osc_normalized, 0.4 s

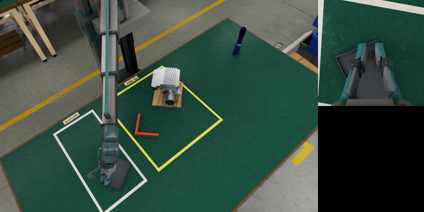R 834 -599 45, 9 -42 -90, -98 -21 0, 15. Base. Camera 1283 -552 1185, -45 31 -84, 62 78 -5

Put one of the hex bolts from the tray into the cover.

[0.003, -0.005, -0.028, 0.000, 0.000, -0.014, 0.69, 0.000, 0.000, 0.000]
